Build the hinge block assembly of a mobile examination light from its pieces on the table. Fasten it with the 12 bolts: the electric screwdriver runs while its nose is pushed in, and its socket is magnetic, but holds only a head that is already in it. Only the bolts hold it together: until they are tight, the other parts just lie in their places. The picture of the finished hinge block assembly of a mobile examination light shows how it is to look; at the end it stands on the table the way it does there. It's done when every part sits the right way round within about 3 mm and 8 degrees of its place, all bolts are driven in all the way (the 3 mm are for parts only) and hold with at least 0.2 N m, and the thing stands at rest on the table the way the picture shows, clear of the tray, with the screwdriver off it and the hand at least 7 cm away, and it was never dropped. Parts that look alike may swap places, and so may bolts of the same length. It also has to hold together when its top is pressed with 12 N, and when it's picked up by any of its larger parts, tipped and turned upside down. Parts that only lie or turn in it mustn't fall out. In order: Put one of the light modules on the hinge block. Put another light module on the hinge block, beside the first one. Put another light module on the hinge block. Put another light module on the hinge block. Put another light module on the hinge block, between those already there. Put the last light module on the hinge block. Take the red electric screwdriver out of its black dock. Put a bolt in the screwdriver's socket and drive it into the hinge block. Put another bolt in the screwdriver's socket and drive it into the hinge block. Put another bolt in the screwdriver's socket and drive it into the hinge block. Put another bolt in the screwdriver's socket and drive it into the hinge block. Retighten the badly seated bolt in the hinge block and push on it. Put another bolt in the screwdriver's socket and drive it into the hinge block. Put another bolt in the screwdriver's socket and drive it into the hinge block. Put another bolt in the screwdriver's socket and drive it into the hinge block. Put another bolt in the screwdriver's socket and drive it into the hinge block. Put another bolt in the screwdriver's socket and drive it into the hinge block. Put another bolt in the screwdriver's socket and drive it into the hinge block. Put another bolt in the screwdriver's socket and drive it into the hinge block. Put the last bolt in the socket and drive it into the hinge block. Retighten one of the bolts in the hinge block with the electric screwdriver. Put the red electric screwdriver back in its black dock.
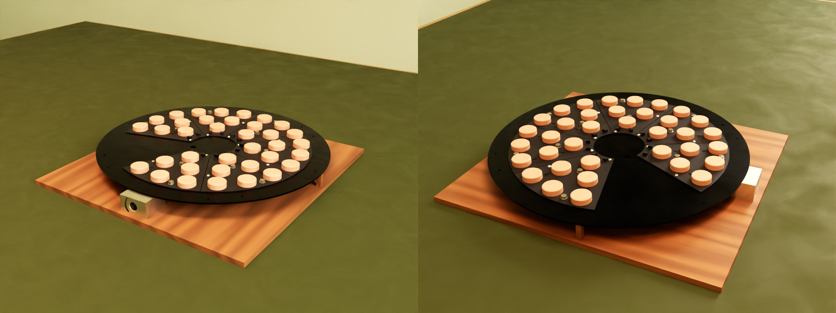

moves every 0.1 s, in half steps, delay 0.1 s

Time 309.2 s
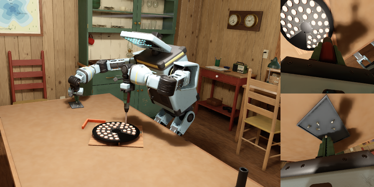C517 R381679742499590544400500499002e426610777 L484641639499600499546501589032e538595585

hold
hold
hold
hold
hold
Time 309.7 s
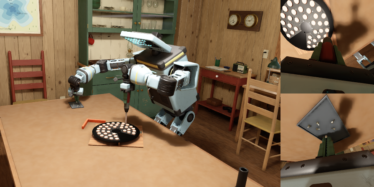C517 R381679742499590544400500499002e426610777 L484641639499600499546501589032e538595585

hold
hold
hold
hold
hold
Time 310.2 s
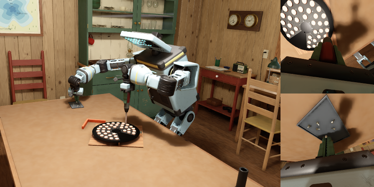C517 R381679742499590544400500499002e426610777 L484641639499600499546501589032e538595585

hold
hold
hold
hold
hold
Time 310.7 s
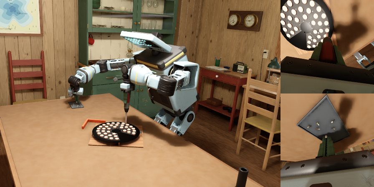C517 R381679742499590544400500499002e426610777 L484641639499600499546501589032e538595585

hold
hold
hold
hold
hold
